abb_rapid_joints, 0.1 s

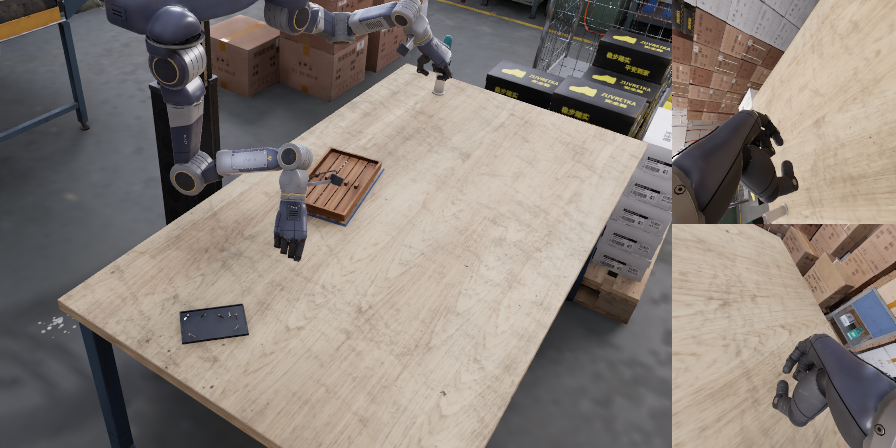R joints -14 7 -1 103 -33 -96 61, 434 -216 77, -4 0 -100, 58 -81 -3, 4, tips 17 33 106, 18 60 108, 7 44 74, -10 40 66, -21 39 60. L joints 85 67 -67 106 40 -94 9, 416 497 278, -19 37 -91, -97 -24 11, 13, tips 18 -27 106, 17 -67 107, 7 -43 74, -10 -40 66, -21 -39 59. Torso joints 609. Base. Camera 1098 -1188 1115, -39 68 -62, 84 54 7
T_ROB_R: MoveAbsJ [-13.7,7.0,-1.3,102.6,-33.4,-96.0,61.1], vmax, fine, tool0;
T_ROB_R: g_MoveTo 3.5;
T_ROB_R: Set_thumb [17.3,33.5,106.3];
T_ROB_R: Set_index [18.1,60.2,108.0];
T_ROB_R: Set_middle [6.6,43.9,74.1];
T_ROB_R: Set_ring [-9.6,40.1,66.2];
T_ROB_R: Set_little [-21.1,39.0,59.7];
T_ROB_L: MoveAbsJ [84.5,67.0,-67.2,106.4,40.5,-94.1,8.7], vmax, fine, tool0;
T_ROB_L: g_MoveTo 13.0;
T_ROB_L: Set_thumb [17.6,-27.2,106.2];
T_ROB_L: Set_index [17.5,-66.9,107.4];
T_ROB_L: Set_middle [6.6,-43.4,74.4];
T_ROB_L: Set_ring [-9.6,-40.3,65.7];
T_ROB_L: Set_little [-21.5,-39.1,59.1];
Set_torso [608.9];
Set_base [0.0,0.0,0.0];

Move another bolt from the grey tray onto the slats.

T_ROB_R: MoveAbsJ [-8.9,5.7,2.7,102.6,-33.0,-93.3,60.2], vmax, fine, tool0;
T_ROB_R: g_MoveTo 3.4;
T_ROB_R: Set_thumb [17.1,33.7,106.6];
T_ROB_R: Set_index [18.0,60.3,108.1];
T_ROB_R: Set_ring [-9.7,40.2,65.8];
T_ROB_R: Set_little [-20.8,39.1,59.5];
T_ROB_L: Set_thumb [17.5,-27.2,106.8];
T_ROB_L: Set_index [17.4,-66.9,107.4];
T_ROB_L: Set_middle [6.5,-43.4,74.5];
T_ROB_L: Set_ring [-9.6,-40.2,65.2];
T_ROB_L: Set_little [-21.4,-39.1,59.1];
Set_base [-0.2,-0.2,0.0];
